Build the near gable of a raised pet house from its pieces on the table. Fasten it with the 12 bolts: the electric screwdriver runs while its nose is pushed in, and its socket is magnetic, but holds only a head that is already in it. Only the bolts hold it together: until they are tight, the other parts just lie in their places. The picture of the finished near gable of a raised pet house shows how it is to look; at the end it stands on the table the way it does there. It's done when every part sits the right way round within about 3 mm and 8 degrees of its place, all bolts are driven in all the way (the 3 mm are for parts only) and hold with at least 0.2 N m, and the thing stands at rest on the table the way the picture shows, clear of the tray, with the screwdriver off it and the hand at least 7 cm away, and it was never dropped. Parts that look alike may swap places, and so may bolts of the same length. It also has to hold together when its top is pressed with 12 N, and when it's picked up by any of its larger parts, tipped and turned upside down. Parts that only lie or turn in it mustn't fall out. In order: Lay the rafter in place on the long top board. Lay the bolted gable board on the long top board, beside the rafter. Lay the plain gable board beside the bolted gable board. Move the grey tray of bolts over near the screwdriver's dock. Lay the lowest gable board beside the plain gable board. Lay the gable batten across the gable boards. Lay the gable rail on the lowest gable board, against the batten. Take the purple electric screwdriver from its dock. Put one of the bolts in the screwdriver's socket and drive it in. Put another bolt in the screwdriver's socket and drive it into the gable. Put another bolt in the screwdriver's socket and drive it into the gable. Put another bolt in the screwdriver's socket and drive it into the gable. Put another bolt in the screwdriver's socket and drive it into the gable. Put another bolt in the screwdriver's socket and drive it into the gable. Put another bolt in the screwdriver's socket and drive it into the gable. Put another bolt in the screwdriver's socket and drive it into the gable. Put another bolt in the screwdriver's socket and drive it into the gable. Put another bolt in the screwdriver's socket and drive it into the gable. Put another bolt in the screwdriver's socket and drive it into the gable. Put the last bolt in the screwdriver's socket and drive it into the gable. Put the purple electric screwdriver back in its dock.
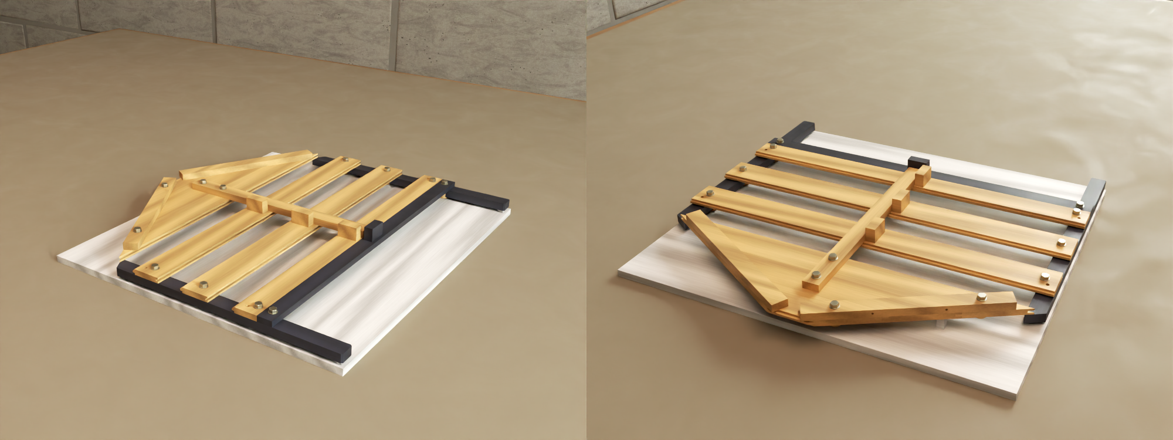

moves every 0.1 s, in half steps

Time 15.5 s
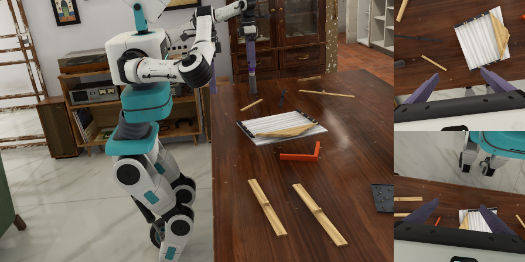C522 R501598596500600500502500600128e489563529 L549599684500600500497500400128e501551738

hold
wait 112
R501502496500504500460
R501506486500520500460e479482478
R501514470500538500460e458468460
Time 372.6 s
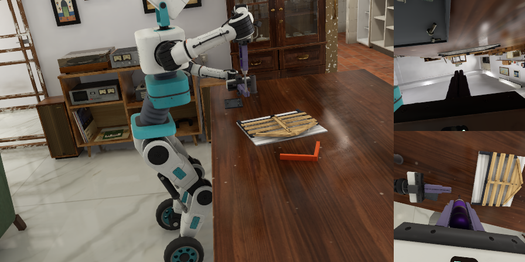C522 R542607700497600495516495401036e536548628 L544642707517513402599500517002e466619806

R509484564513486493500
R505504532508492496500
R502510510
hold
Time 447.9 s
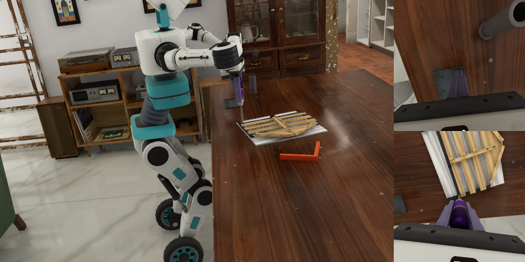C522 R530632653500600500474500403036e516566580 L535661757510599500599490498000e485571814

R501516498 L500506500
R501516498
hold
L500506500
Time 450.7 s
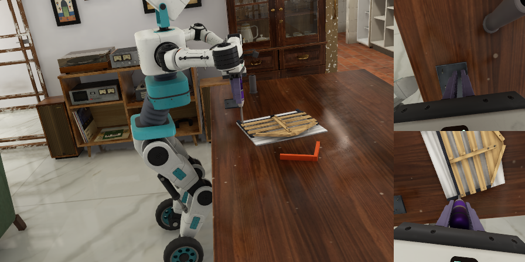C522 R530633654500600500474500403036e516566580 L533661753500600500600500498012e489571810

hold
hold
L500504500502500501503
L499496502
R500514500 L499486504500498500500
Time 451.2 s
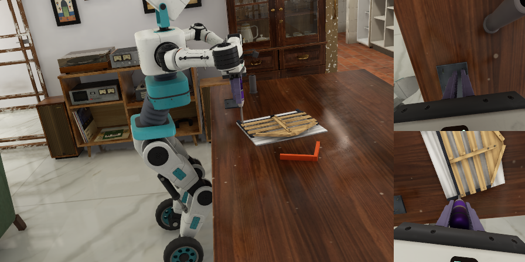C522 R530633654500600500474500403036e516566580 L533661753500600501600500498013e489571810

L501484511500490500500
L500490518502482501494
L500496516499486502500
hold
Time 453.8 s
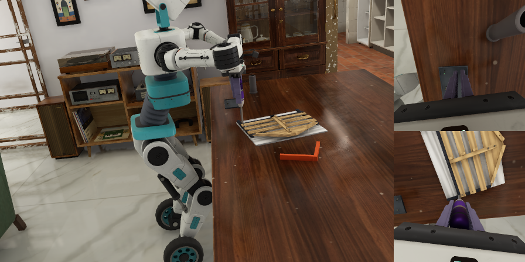C522 R530633654500600500474500403036e516566580 L533659756500600500600500507009e487570812

R500502500
R506498505496500505500
R514498514486500514500
R520502519479500519500
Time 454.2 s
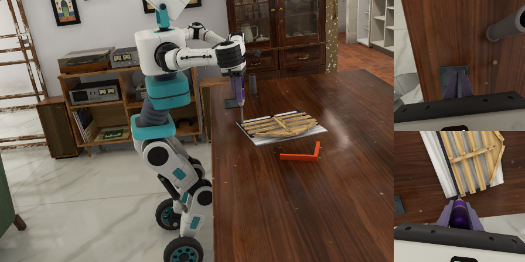C522 R531632655495600495474494404036e520565585 L533658756500600500600500507009e487570812

R519504521478500521500
R519506521478500521500
R519508521478500521500
R514504514483500515500e529496560
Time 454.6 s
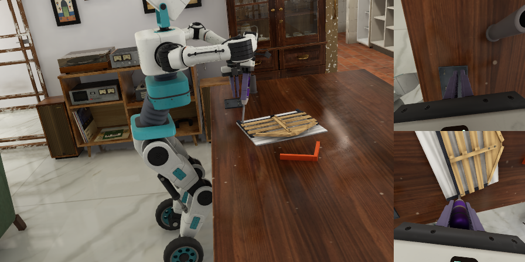C522 R536633660478595477477472407036e532565603 L533658756500600500600500507009e487570812

R505496507492500506500
R502478501e499474504
R503460500500500500500e496462502
R503448515501496498500e497454513
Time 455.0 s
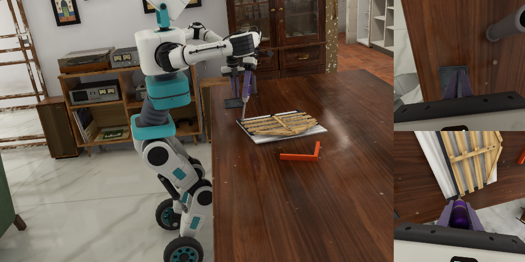C522 R537629660475594475478469408036e532560606 L533659756500600500600500507009e487570812

R504444539505488494500e500446528
R506448562509482492500
R511454578513478490500 L500500500
R515462587517474488500
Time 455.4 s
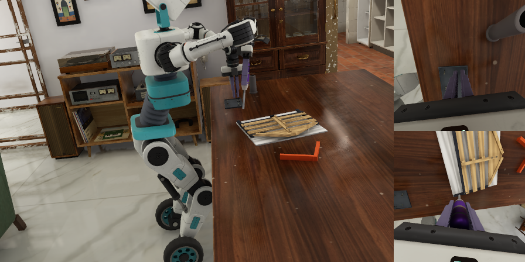C522 R538618673484596478488476404036e534552614 L533658756500600500600500507009e487570812

R512464590519472487500
R512464590519474490500
R512464590518474491500e504480549
R512464590519474492500
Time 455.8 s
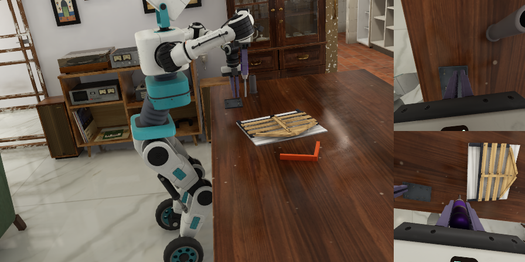C522 R541611692495599489507489401036e535548626 L533659756500600500600500507009e487570812

R510466586519474492500
R508482566515480494500
R504502537508490496500
R501512514504496498500
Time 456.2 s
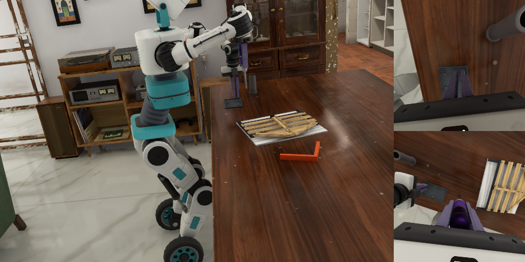C522 R543607707500600499521499402036e535547633 L533659756500600500600500507009e487570812

hold
hold
hold
R500500500
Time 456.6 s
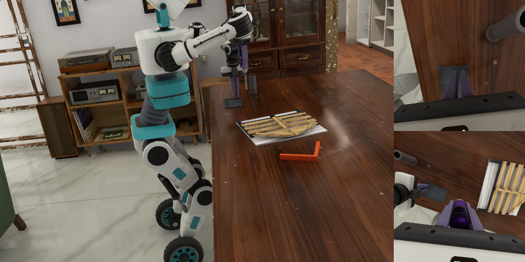C522 R543608707500600500522500402036e536547633 L533659756500600500600500507009e487570812

hold
R500498500
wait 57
L504500501500502500504
L512498504502508501500
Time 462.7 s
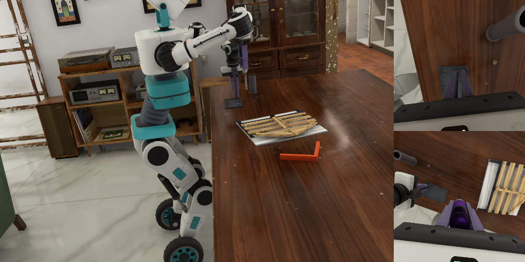C522 R543608707500600500522500402036e536547633 L533659756500600500600500506009e487570812

L516498505502512501500
L519498505500512500500
L515498504500510500500
hold
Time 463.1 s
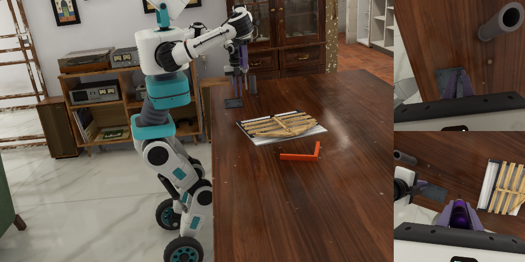C522 R543608707500600500522500402036e536547633 L537658758499600501600501498013e489570811

hold
hold
hold
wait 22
L500504497499500494500
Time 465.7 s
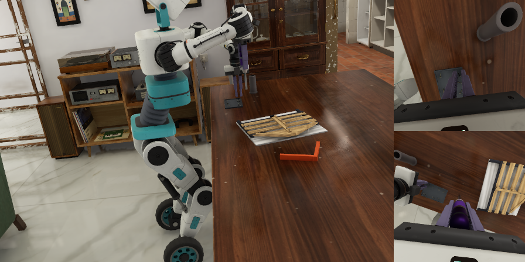C522 R543608707500600500522500402036e536547633 L537658758499600501600501498013e489570811

L499506494499500489500
L499506492499500486500
L499506489499500486500
L499508492500500487500
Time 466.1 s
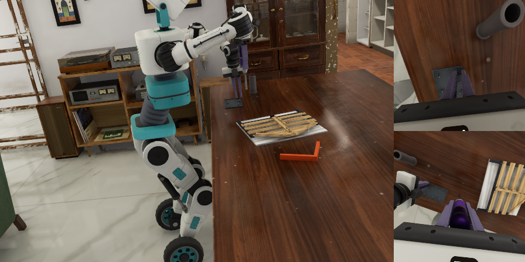C522 R543608707500600500522500402036e536547633 L537660756509600500600491498013e486570813

L498508496500500487500
L498506496500500490500
L498508499
L500508500
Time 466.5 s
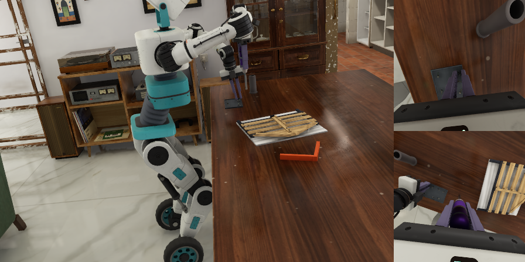C522 R543608707500600500522500402036e536547633 L536661755515599501599485498013e485571814

L502506501
L500504500
hold
L497502500
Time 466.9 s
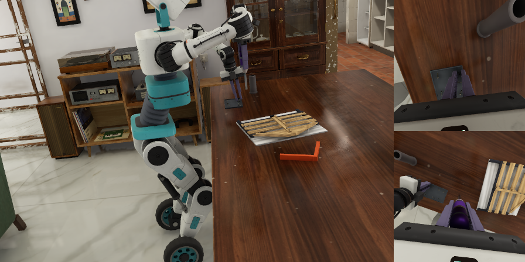C522 R543608707500600500522500402036e536547633 L536662755515599501599485498013e485572814

L494502501
L490502500499500502500
L487502500499500507500
L487502500501500511500
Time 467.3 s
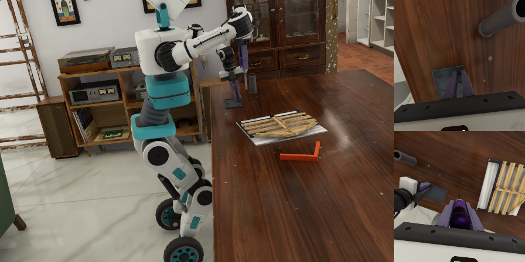C522 R543608707500600500522500402036e536547633 L535662755514599500599486498013e485572814

L490502500500500516500
L494504501500502516500
L499504502500500516500
L500502500501500511500
